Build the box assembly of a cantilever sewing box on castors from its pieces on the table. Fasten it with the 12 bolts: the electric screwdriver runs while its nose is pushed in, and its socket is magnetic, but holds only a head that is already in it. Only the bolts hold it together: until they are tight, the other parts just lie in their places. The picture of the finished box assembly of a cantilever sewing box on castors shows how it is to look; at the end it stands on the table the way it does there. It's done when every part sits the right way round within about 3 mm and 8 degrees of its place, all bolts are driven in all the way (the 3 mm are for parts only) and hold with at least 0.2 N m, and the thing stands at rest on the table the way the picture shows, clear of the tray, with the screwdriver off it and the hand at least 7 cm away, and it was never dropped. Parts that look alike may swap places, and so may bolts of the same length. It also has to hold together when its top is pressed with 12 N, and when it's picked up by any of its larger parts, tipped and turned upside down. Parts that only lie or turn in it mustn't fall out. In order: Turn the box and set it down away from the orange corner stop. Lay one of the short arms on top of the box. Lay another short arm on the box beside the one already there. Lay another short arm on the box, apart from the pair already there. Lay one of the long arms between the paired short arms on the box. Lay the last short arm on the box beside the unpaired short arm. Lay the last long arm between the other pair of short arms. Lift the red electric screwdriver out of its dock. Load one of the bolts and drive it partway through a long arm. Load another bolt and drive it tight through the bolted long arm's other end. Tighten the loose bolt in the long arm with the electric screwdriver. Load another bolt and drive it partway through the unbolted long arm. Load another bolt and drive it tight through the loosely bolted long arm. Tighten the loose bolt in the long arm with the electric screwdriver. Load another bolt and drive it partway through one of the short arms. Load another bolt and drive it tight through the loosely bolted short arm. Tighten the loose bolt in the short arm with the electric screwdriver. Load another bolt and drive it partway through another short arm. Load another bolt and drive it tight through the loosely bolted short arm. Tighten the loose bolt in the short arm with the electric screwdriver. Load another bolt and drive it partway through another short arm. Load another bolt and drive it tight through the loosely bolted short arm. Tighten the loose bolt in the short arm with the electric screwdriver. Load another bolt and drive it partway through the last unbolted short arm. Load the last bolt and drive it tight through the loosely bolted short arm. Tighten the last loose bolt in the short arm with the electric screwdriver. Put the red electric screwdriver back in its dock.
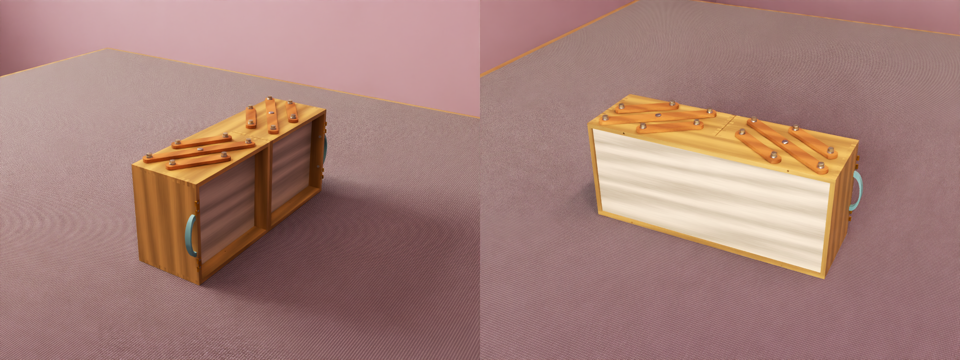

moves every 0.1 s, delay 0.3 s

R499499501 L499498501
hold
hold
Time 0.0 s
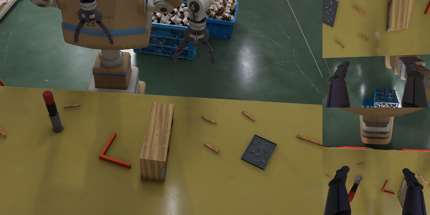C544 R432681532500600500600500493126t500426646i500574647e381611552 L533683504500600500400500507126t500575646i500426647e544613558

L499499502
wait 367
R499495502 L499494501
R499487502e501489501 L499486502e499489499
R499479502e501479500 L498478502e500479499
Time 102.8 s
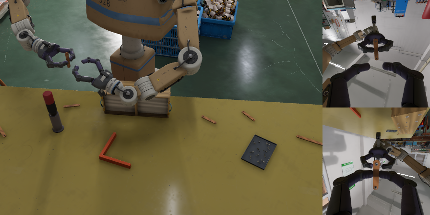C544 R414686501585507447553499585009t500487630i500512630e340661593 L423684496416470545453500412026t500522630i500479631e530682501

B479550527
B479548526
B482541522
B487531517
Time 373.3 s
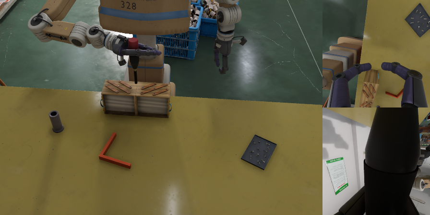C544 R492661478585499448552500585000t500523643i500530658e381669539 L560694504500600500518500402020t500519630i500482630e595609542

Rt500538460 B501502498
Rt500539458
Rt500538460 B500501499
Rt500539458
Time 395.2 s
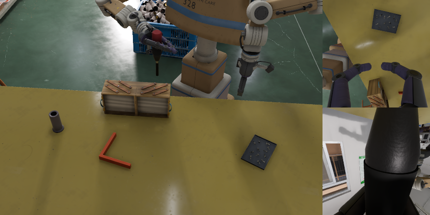C544 R504661485547499412588500547000t500523643i500530658e440670594 L576694472500600500467500406019t500518630i500482630e627609487

R494502475500505501500t501539458 L517531494498462501500t500498499i500503499
R493505471501506501500t501538460 L519532494498461501500i500503499
R492505470501507500500t501539458 L520533494498460501500t500499500e509520496
R491504469501507501500t501538460 L519533493498460501500t500498500i500502500
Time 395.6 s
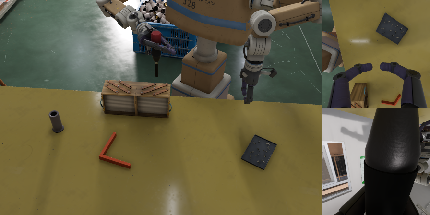C544 R503660480544499410590500544000t500523643i500530658e442669591 L581704470500600498504498400013t500515629i500485629e630616485

R491505470501507501500t501539458 L519533492498460501500i500502500
R491505472501507500500t501538460 L519533493498461502500t500498500i500502500e512529499
R493504474501506500500t501539458 L519532493497461502500t500498500i500502500
R494502481501505500500t501538460 L518531493497461502500t500498500i500502500e511528501
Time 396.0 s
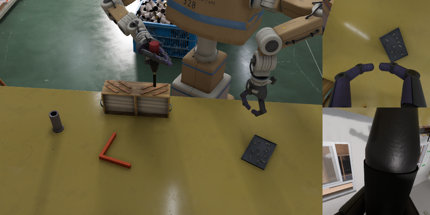C544 R500662467536499407593500536000t500523643i500530658e449669583 L589718467500600496558497418009t500514628i500488628e635625483

R495499490t501539458e510492490 L517531492497461503500t500498500i500502500
R497501497t501538460 L516531494498465503500t500501501i500498502e507523501
R499495501500501501500t501539458e505492497 L512527496498472502500
R500502502t501538460 L510524499499481501500e500518500
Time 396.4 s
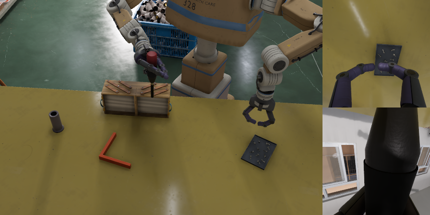C544 R497665455529499404596500529000t500523643i500530658e456669576 L597733463501600494593497463004t500511628i500490628e640636483

Rt501539458 L503513498498490501500t500501501
Rt501538460 L502508501
Rt501539458 L500501500
Rt501538460
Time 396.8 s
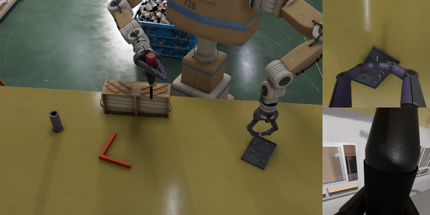C544 R496664454527499404596501527000t500523643i500530658e457668575 L603745461501600492600499504006t500512629i500489630e642643483

Rt501539458 L500498502
Rt501538460
Rt501539458
Rt501538460 L500498501
